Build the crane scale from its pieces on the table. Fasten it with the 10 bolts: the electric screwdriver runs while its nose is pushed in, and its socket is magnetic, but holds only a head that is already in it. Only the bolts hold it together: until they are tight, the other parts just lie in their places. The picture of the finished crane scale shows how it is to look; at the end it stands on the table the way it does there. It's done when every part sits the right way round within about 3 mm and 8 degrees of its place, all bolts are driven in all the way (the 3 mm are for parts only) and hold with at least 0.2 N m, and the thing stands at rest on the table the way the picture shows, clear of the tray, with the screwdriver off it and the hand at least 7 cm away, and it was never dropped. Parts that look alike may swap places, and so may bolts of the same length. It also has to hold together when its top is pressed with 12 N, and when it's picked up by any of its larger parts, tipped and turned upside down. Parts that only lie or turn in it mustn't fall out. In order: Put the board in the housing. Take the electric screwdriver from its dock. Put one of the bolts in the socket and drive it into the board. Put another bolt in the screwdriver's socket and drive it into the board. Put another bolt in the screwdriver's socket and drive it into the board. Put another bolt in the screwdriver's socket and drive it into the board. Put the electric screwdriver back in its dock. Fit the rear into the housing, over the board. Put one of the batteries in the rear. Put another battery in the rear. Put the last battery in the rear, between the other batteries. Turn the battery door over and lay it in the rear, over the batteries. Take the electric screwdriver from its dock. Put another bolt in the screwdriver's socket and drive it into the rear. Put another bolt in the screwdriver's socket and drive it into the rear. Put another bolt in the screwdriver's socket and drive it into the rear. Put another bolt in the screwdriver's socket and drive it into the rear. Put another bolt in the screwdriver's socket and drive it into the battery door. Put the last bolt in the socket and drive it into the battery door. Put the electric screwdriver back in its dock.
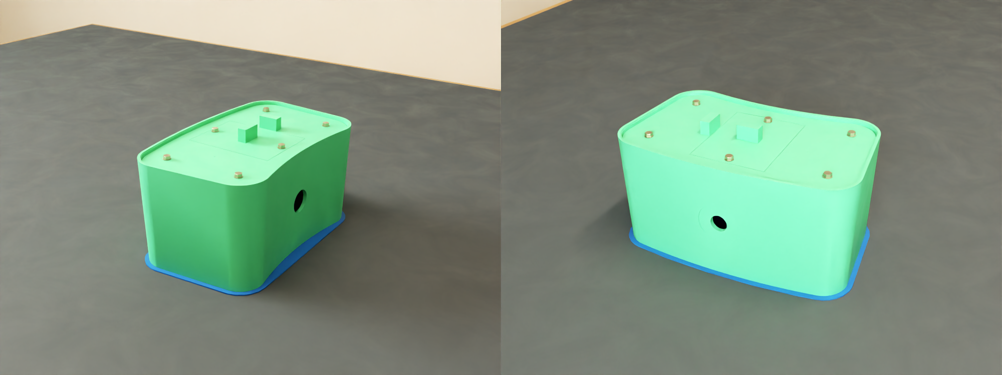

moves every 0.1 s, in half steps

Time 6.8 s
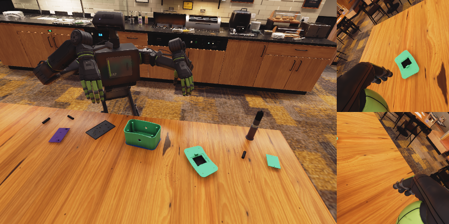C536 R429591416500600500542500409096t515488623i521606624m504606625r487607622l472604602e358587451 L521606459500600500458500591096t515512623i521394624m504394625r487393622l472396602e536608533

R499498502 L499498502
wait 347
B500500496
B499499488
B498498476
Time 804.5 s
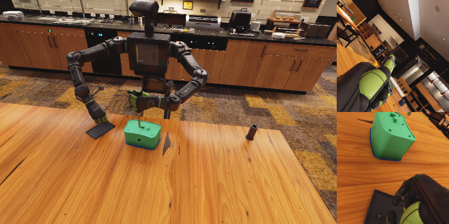C536 R411670460512599512573500432002t518534606i518560608m507543574r490541566l478539559e354602536 L458601434413492549548513587000t555400578i522461574m505465573r489466572l471454578e554605493

R503500499501432498500
R504500500502430497500
R504506500501434498500
R504516500501442498500
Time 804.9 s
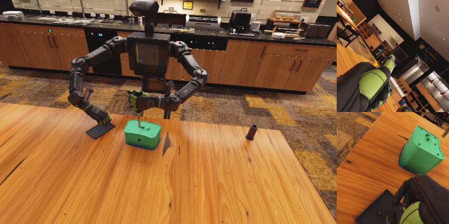C536 R411671460507598517596498471002t518534606i518560608m507543574r490541566l478539559e364608526 L458601434413492549548513587000t555400578i522461574m505465573r489466572l471454578e554605493

R503514502502462501500
hold
hold
R498498503500500500500
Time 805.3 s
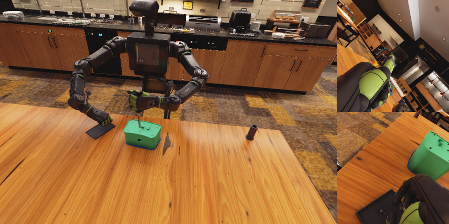C536 R411673460504598519599498487002t518534606i518560608m507543574r490541566l478539559e370609522 L458601434413492549548513587000t555400578i522461574m505465573r489466572l471454578e554605493

R499498502
hold
hold
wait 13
R500498504
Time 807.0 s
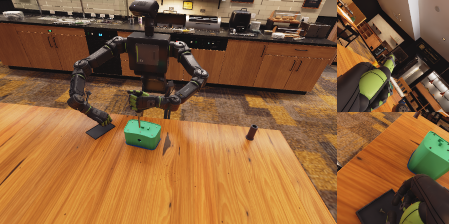C536 R411673460504598519599498487002t518534606i518560608m507543574r490541566l478539559e370609522 L458601434413492549548513587000t555400578i522461574m505465573r489466572l471454578e554605493

R500502507
R502506508500502500500
R503506511
R503506511499502502500e495498504
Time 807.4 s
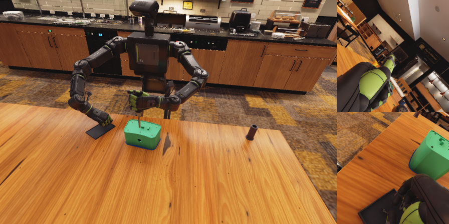C536 R411674461504598519599498486002t518534606i518560608m507543574r490541566l478539559e369610523 L458601434413492549548513587000t555400578i522461574m505465573r489466572l471454578e554605493

R502506508
R501506505
R501508505
R501508503
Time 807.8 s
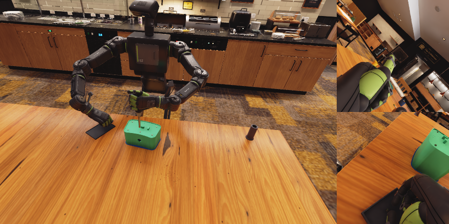C536 R411676462504598518599499486002t518534606i518560608m507543574r490541566l478539559e368610523 L458601434413492549548513587000t555400578i522461574m505465573r489466572l471454578e554605493

R501508503
R502508501
R502506501
R502504501
